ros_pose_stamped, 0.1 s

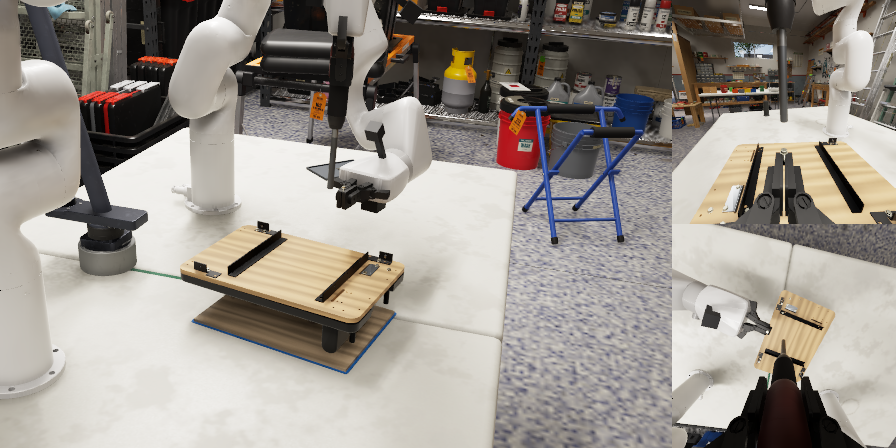R 424 -15 409, 0 -2 -100, 19 -98 2, 34. L 433 41 185, -26 -97 0, -97 26 0, 2. Camera 670 -1010 610, -22 89 -40, 96 26 5
right_pose: {position: {x: 0.4240, y: -0.0153, z: 0.4086}, orientation: {x: 0.995, y: 0.096, z: -0.002, w: 0.008}}
right_gripper: {position: 0.0336}
left_pose: {position: {x: 0.4328, y: 0.0415, z: 0.1853}, orientation: {x: 0.429, y: -0.560, z: 0.432, w: 0.561}}
left_gripper: {position: 0.0016}

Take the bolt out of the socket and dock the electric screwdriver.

right_pose: {position: {x: 0.4242, y: -0.0152, z: 0.4095}, orientation: {x: 0.995, y: 0.096, z: -0.002, w: 0.008}}
right_gripper: {position: 0.0000}
left_pose: {position: {x: 0.4354, y: 0.0492, z: 0.1853}, orientation: {x: 0.428, y: -0.560, z: 0.432, w: 0.563}}
left_gripper: {position: 0.0000}
